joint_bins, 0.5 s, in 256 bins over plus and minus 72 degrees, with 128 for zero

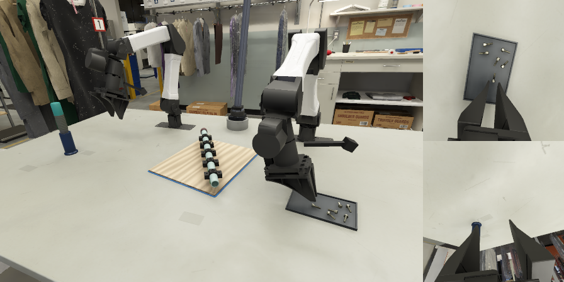R joints -23 -13 116 53 88 -4, 312 -402 127, 40 -13 -91, 31 95 0, 61. L joints 10 35 82 63 106 -88, 482 317 37, 4 28 -96, 99 -15 0, 17. Camera 971 268 381, -84 -35 -41, -37 93 -4

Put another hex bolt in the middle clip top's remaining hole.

128 128 128 128 128 128 209 128 129 129 127 128 128 44
